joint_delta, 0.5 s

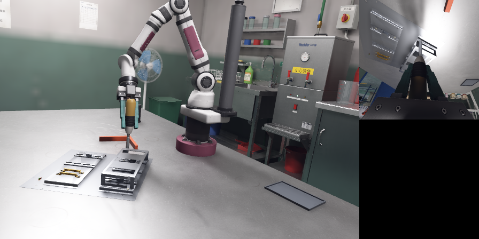R joints 21 20 129 33 52 -151, 315 13 130, 14 50 -85, -97 22 -3, 33. Camera 711 862 376, -57 -79 -22, -82 56 10

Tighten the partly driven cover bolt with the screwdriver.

R500510503514489488468
